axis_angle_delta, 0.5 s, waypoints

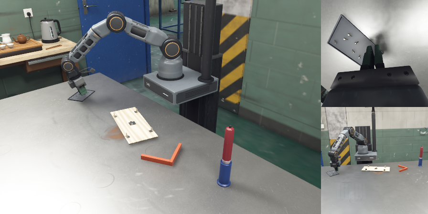R 498 -242 808, -29 0 -96, 0 100 0, 6. Base. Camera 964 1217 1477, -50 -73 -47, -82 57 -2

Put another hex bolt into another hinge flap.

position: -3.4 14.1 1.8; rotation: -0.11 0.42 0.90 31.7; gripper: 0.4
base: 0.0 0.0 0.0
